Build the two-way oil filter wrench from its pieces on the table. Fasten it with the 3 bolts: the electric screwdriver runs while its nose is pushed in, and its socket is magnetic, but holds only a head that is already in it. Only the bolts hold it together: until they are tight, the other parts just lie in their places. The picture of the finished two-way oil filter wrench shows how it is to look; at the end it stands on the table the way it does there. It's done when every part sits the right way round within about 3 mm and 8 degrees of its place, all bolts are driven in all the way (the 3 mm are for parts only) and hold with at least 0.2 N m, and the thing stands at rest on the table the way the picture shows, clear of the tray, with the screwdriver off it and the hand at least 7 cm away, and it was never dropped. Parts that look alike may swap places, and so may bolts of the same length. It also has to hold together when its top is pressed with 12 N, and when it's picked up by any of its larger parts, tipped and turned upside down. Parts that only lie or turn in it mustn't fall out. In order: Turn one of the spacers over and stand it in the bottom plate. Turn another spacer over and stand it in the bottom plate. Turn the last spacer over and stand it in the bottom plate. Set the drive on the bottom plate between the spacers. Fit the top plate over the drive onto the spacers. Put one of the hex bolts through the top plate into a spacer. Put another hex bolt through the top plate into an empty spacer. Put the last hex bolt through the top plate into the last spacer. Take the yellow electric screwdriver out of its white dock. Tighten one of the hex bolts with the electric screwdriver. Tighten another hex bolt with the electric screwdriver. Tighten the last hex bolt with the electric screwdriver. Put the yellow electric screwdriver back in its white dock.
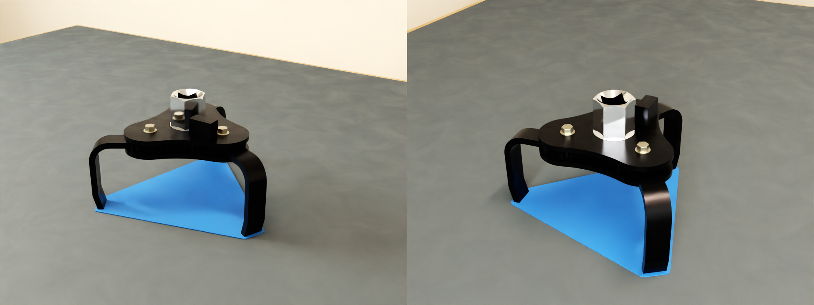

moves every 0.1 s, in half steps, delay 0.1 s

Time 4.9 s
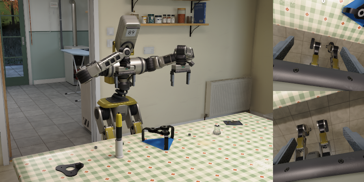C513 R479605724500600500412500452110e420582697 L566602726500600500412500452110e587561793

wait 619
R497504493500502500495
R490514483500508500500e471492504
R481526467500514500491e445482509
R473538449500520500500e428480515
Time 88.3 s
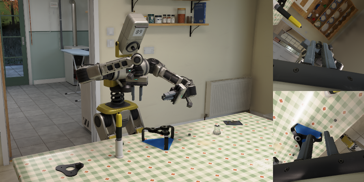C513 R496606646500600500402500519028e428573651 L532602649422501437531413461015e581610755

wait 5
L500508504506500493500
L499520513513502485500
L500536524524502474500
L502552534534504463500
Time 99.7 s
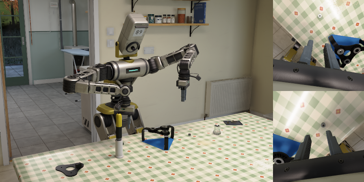C513 R478655664500600500402500519037e407589658 L572619708501600500464500407026e592552779

R491552509 L568450553
R495538502 L563454548
R497524499 L550464539
R500510500 L534476527
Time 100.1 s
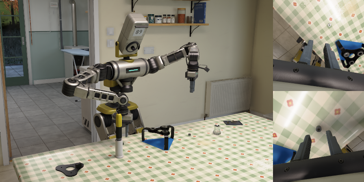C513 R476666665500600500402500519037e407592658 L587608719500600500464500407026e594552792

L519486513
hold
hold
hold
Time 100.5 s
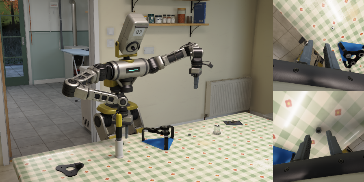C513 R476666665500600500402500519037e407592658 L590606722500600500464500407026e594552794

hold
hold
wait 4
R500502500500502500496
R500514500
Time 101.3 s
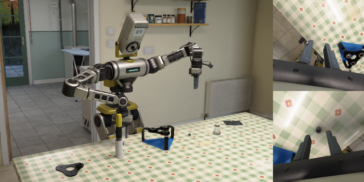C513 R476666665500600500402500519034e407592658 L590606722501600500464501407026e594552793

R500528500500500500493
R500532500
R501528502
R501522502
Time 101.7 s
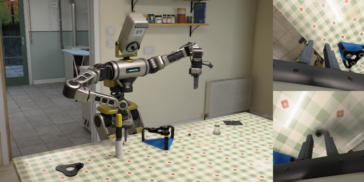C513 R476673665500600500402500519027e408594658 L590606722501600500464501407026e594552793

R500518500
R500512500
hold
hold
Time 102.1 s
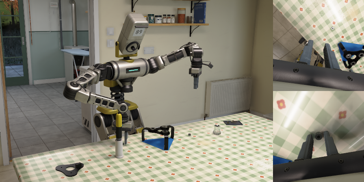C513 R476675665500600500402500519027e409595658 L590606722501600500464501407026e594552793

R500500500500500500474
hold
hold
hold
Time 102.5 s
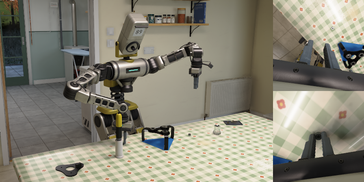C513 R476675665500600500402500519016e409595658 L590606722501600500464500407026e594552793

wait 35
R500496500502500499500 L497500499499500503505
R500482500503498497500 L488498488492502506500
R504464500505498491500 L473494473483504512500
R512442501511496480500 L451488454473508519500e503504501
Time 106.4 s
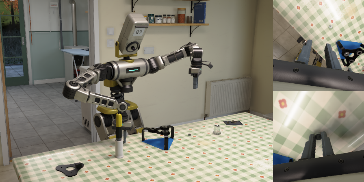C513 R477671665503600502402503518016e406593658 L587605719496600494462493408031e594553794

R521424502518494468500 L437484438465512524500
R533414496523492459500 L427482430458514530500
R547410492524492456500 L420482424454514534500
R554408489526492455500 L417478421453514536500e509528491
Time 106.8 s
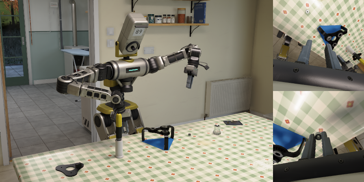C513 R484653665531593518405528515016e397587663 L571602704473591467459458419031e596557793

R555408491526492455500 L417474421454516534505
R555406491525490454500 L417472421454516534500
R554404489525490454500 L417472423452514535500
R552404490526492455500 L418472425452514535500
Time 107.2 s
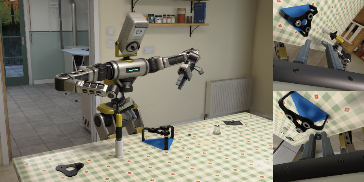C513 R496632662558573537419556517016e395586664 L553596687448565444466424444036e598565788

R551404491524492456500 L417472427452514535500e505564452
R550404489524492456500 L420472428452514535500
R550402489526492455500 L423472431452516535500
R548402490525490454500 L428476438457514532500
